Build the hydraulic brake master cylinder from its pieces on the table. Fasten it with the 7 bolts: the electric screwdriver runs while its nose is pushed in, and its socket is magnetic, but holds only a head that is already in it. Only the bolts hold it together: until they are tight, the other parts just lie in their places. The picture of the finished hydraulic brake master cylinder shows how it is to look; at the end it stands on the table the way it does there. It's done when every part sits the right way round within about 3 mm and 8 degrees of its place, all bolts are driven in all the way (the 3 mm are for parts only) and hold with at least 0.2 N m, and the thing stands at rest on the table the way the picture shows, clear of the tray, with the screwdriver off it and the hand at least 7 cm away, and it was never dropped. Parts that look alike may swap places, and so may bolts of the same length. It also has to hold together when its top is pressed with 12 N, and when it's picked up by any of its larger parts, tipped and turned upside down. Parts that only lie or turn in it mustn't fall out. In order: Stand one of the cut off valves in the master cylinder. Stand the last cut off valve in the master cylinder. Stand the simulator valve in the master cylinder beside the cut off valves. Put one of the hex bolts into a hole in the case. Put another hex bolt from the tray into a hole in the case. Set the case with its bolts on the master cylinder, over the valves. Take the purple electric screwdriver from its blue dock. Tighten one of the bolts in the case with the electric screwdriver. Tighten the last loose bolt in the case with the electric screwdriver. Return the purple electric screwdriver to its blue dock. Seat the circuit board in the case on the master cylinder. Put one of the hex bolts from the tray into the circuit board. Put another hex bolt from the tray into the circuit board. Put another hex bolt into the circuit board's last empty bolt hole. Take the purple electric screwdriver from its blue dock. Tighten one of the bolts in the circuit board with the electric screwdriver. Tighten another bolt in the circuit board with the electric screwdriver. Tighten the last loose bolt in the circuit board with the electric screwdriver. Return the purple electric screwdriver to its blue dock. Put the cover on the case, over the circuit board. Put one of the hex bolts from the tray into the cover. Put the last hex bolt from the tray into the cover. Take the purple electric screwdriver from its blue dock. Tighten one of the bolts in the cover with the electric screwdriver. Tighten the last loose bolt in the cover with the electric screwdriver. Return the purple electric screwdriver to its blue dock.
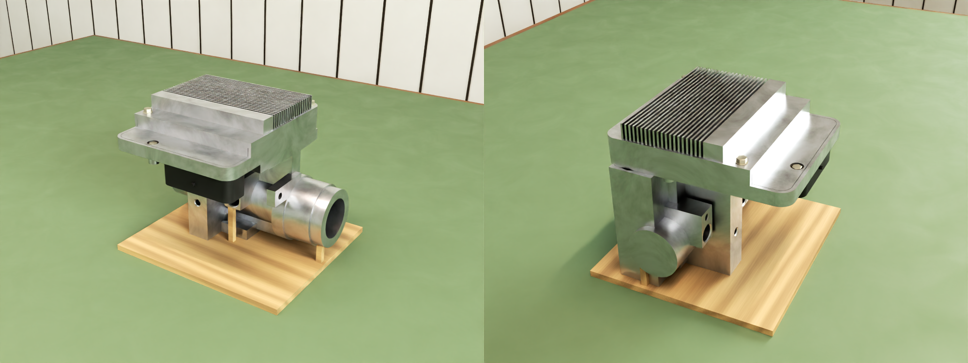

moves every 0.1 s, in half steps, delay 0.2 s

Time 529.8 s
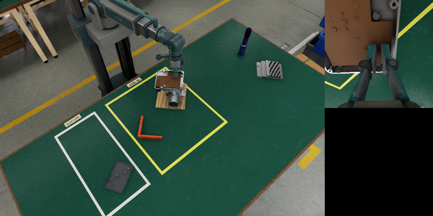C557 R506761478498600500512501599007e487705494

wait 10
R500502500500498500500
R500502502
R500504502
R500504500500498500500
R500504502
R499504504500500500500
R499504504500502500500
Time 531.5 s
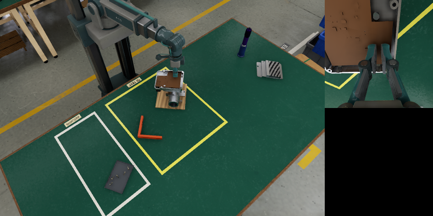C557 R505761478498600500511501599007e487705494

R499502504
R498502500
R500502498
R499502496
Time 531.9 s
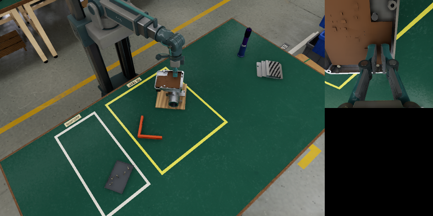C557 R505761479498600499511501599007e487705495

hold
R500504498
R502504502500498500500
hold
R503502504
R500502502
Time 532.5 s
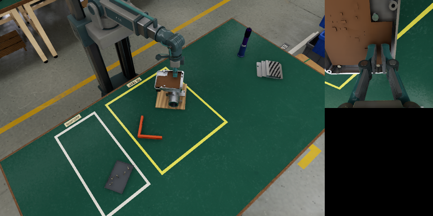C557 R505761478498600500511501599008e487705494

R498504500500502500500
R498504498
hold
R498502498500500500500
R500502500500498500500
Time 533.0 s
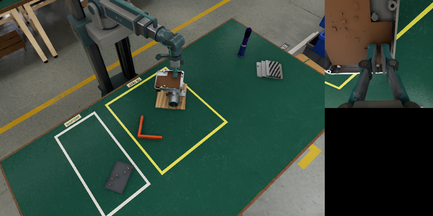C557 R505761479498600500511501599007e487705495

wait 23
R502504502
R502504502500498498500
hold
R502502502
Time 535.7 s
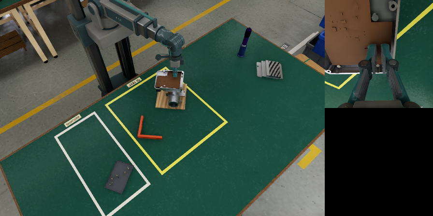C557 R505761479498600500511501599007e487705495

R500504502500500500500
R498504500
R496502501500502500500
hold
R498504500500500500500
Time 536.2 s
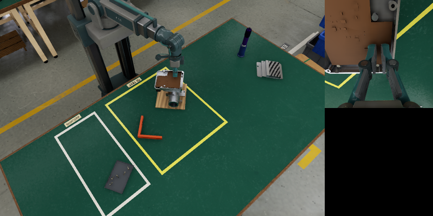C557 R505761479499600499510501599007e487705495

R502504498500498500500
R506502497500496500500
hold
R502502502
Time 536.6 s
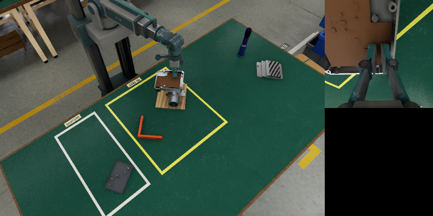C557 R505761479499600499510501599007e486705495

R499504504500500500500
R497502505500502500500
R496502503
R500502498500502500500
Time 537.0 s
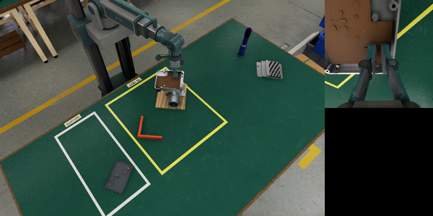C557 R505762479499600499509501600007e487706495

R501504496
R501504494
hold
R502504498
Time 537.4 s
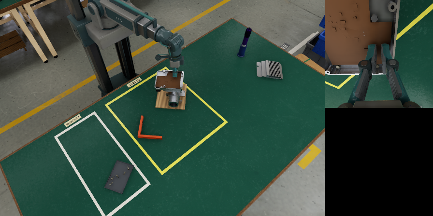C557 R505762479499600499510501599008e486706495

R502504500
hold
hold
hold
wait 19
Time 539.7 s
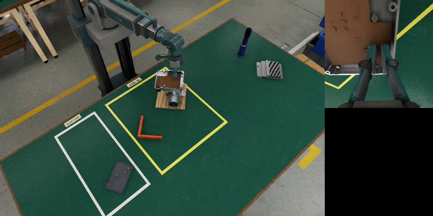C557 R505762479499600499510501599007e487706495

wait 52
R500500500
R502488502
R502472498498500500500
R498454490498498502500
R486450468495494507500
R467460435492486514500
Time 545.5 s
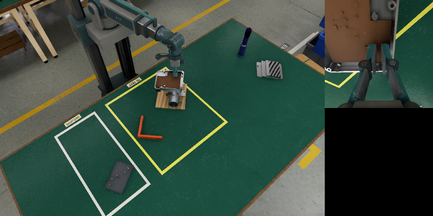C557 R505759479499600499510501599007e487704495

R449474404488478521500
R440484383487474525500
R439492375485470527500
R439502373485470529500
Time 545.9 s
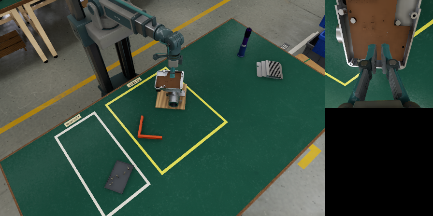C557 R501753471493600495504505600007e486699490

R439510373485470529507
R441518375485470527500
R441522377483470528500
R441530377483470528500
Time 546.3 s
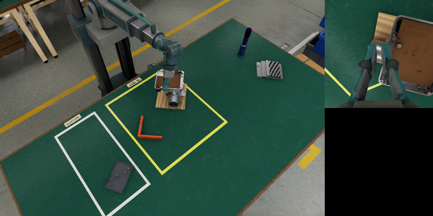C557 R490753448478596484484512598010e486700477

R442536379483470528500
R442538379483472528500
R440540379485472527500
R442540379485472527500
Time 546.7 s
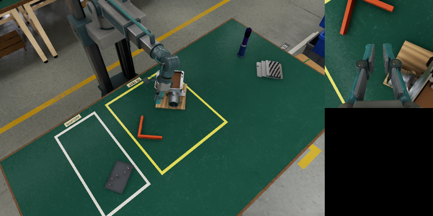C557 R480758428468590472466517593014e483706465

R444542379485470527500
R444542379483470526500
R442544381483470526500
R442544381485470525500
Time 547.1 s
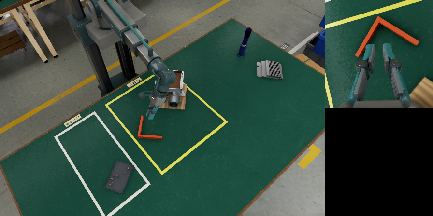C557 R471764409460582460450517585014e480715453

R442544381485470527500
R442544383485470527500
R444544383485472525500
R444544383485472525500
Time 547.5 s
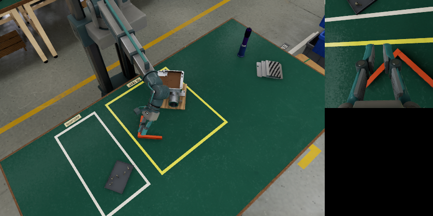C557 R461771390456572447434515574014e475725442

R446544380485470525500
R444544379485470527500
R444540381485470525500
R447536386485472525500
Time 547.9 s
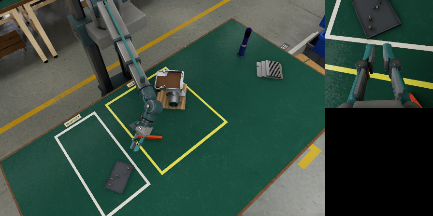C557 R452778371456561434422510562014e468737431

R454530399486476521500
R467524423489480516500
R478516449492486512500
R489508474
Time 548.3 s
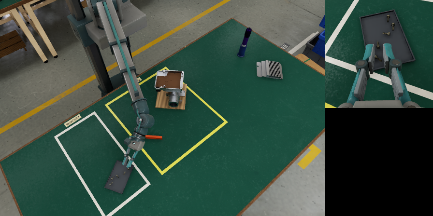C557 R444784353459550424413503549014e459748419

hold
hold
hold
R500500500
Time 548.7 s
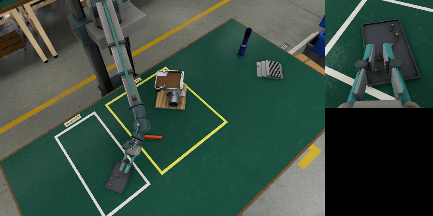C557 R442785348460546421411500545014e456752415

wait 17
R500502500
R500506500
R500512502500498500503
R500518502
R500524502500496500496
R500526500
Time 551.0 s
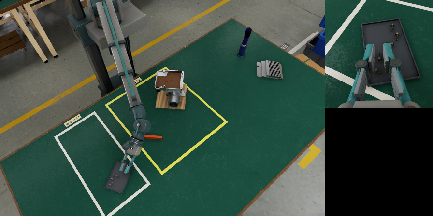C557 R442786348461546421411501545015e456753415

R500522500500496500500
R500514500
hold
hold
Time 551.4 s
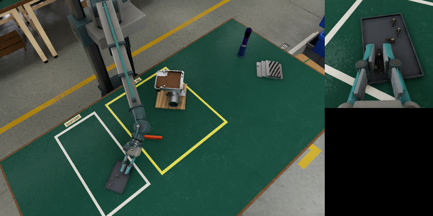C557 R442789349462546420410501543014e455756416

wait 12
R500498500
hold
hold
hold
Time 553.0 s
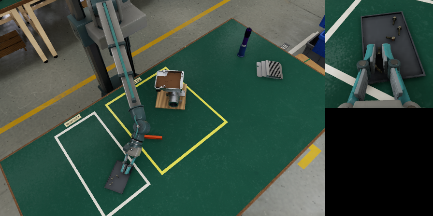C557 R442790349463546420409501542011e455757416

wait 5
R500500498500500500489
hold
hold
R500500500
hold
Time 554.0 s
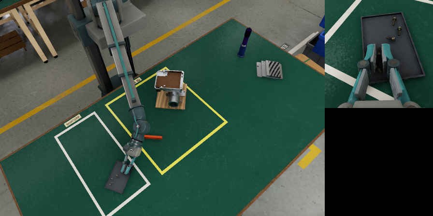C557 R442790349463546420409501542010e455756416

hold
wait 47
R500492500
R498480500
R504466509504500499500
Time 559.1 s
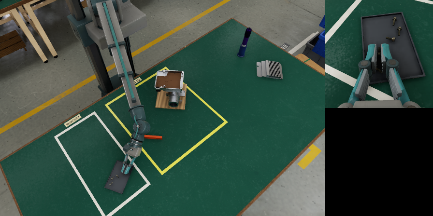C557 R441790348463546420409501542007e455756416

R514454528507500496500
R529450555515500493500
R541450586523498491500
R551452606530496488500
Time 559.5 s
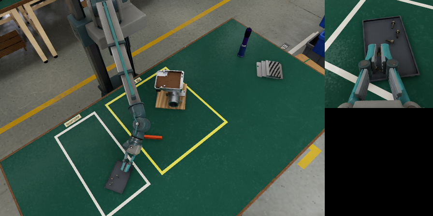C557 R442786350463548420409500542007e455752417

R556456617534496487500
R558460621536496487500
R556464619536496487500
R556466619536496487500
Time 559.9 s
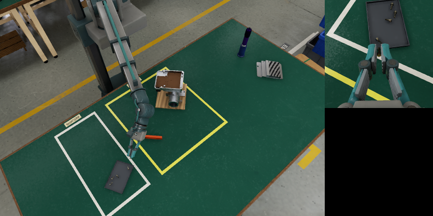C557 R451777367468562429409500541007e459738428

R554466620536496487500
R557464623536496487500
R561462623536496487500
R559460625536498487500
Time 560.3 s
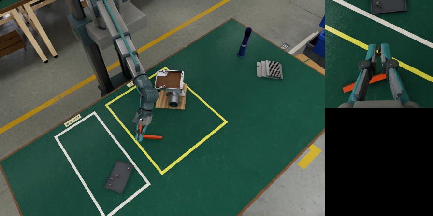C557 R460771386474577442408499539007e463726439

R557462623536498487500
R551462625536498487500
R551458627536496487500
R553454626536496487500
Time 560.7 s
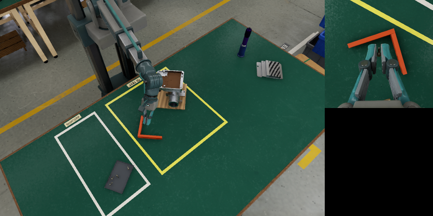C557 R469765406481589458407498537007e467715450

R559454625536496487500
R563456622536496487500
R563460622536496487500
R563460622536498487500
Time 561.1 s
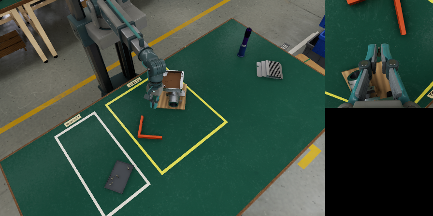C557 R477759423488595473406498535007e470705460

R561458623536498487500
R561466623536498487500
R559480625538496486500
R560498627538496486500
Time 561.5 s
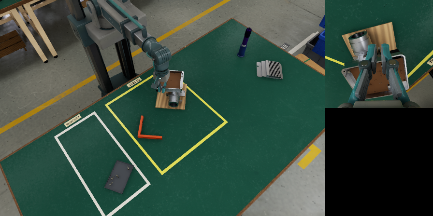C557 R488751446497600494405499532007e475698468

R558512629538496486500
R552522622534498487500
R546526609531498490500
R536530581523500491500
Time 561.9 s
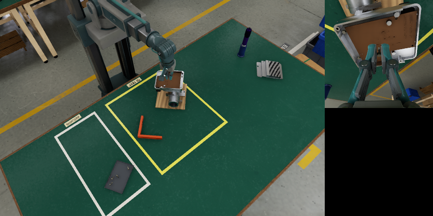C557 R498751466504599514404500530007e479697476

R521532547515500495500
R510528518
hold
hold
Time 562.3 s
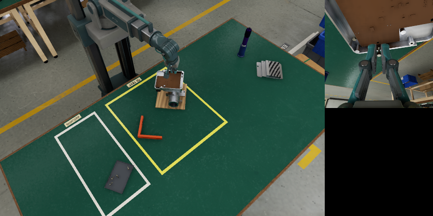C557 R503756478508596526404500529007e482702482

R500502500
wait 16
R502502500
R502504500
R502506500
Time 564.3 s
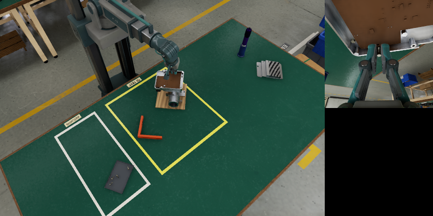C557 R503757479509596526404500529007e482704482

R502508500
R500508500
R500506500
R500506500
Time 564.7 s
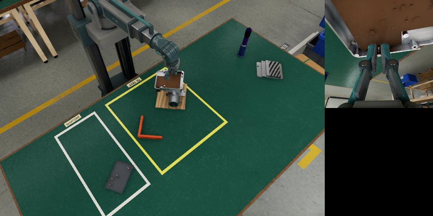C557 R504758478509596526404500529007e482704482

hold
R500504500
R500504500
hold
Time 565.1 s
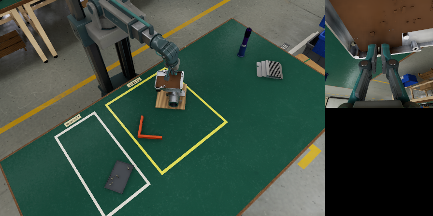C557 R504759478509596526404501529007e482705482

hold
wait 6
R500500500500500500514
R500500500500500500506
hold
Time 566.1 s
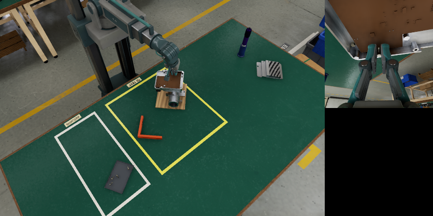C557 R504760478509596526404500529007e482706482

hold
hold
hold
hold
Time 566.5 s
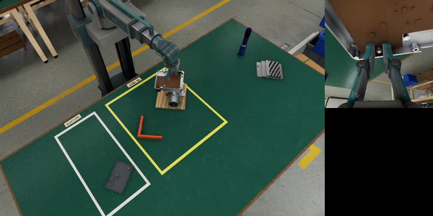C557 R504760478509596526404500529013e482706482

hold
hold
hold
hold
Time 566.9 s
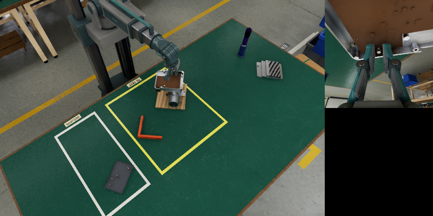C557 R504760478509596526404500529013e482706482

hold
hold
hold
hold
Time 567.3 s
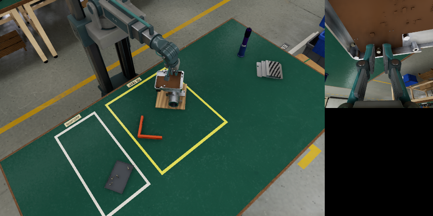C557 R504760478509596526404500529013e482706482

hold
hold
hold
hold
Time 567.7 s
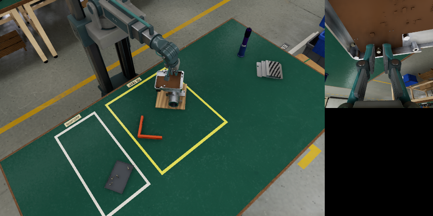C557 R504760478509596526404500529013e482706482

hold
hold
hold
hold
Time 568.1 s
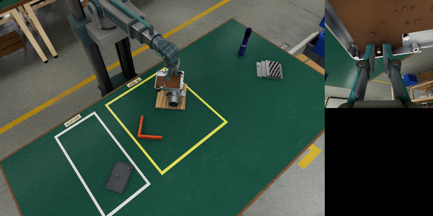C557 R504760478509596526404500529013e482706482

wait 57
R502488500
R500476498
R492464481500508500500
R480460461498518502500
R465466434497530507500
R451476416496538509500
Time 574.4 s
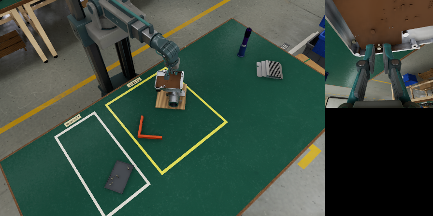C557 R504757478508596526404500529013e482703481

R444484403496544511500
R443490397496546511500
R441496395496548511500
R441504395496548511505
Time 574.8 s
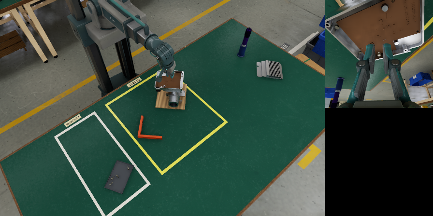C557 R497752466510597523412498547013e476699473

R441514395494548511500
R441520395494548511500
R442526393494548511500
R442528391494548511497
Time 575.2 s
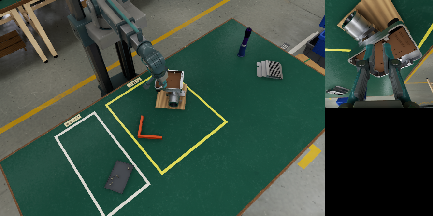C557 R487752449510598519428494569013e469698460

R442534391494548511500
R442538393494546511500
R445540395494546511500
R445540395496548511500
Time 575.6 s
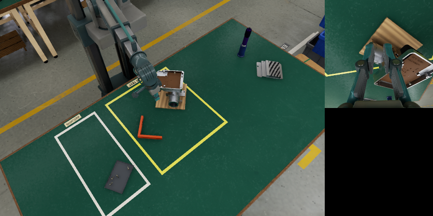C557 R477756432508599514449492586015e462702447

R447536394496548511500
R449532394494548511500
R449530394494546511500
R447532394494546511500
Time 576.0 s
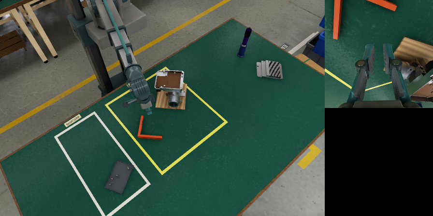C557 R469762418505599510471492595015e456707433

R442534393494548511500
R440536393494548509500
R438536394494548511500
R438536394494548511500
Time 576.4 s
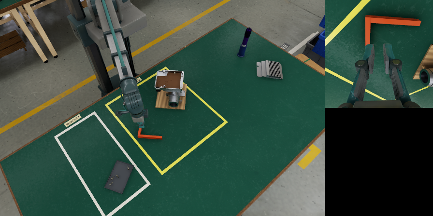C557 R460768398501600506501494600015e451711418

R440536393496548511500
R443534395496548511500
R441532395496546511500
R441530397494546511500
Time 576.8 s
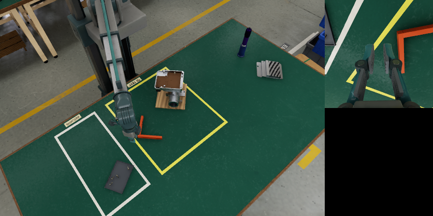C557 R450774382496600504528497596015e445716403

R441530397494548511500
R444530399494548511500
R446532401494546509500
R446534403494544509500
